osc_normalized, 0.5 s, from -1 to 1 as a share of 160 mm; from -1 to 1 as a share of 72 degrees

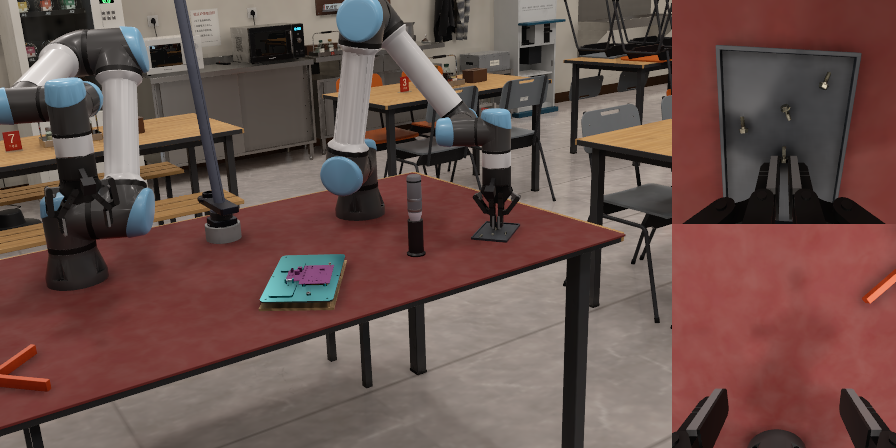R 378 -437 986, 0 -1 -100, 0 -100 1, 81. L 454 611 792, 2 -1 -100, -80 -59 -1, 6. Camera 1955 -729 1427, -83 47 -30, 50 86 -6

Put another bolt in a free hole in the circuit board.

[0.000, 0.000, 0.000, 0.000, 0.000, 0.000, -0.89, 0.009, -0.040, 0.331, 0.023, -0.013, -0.028, 1.00]
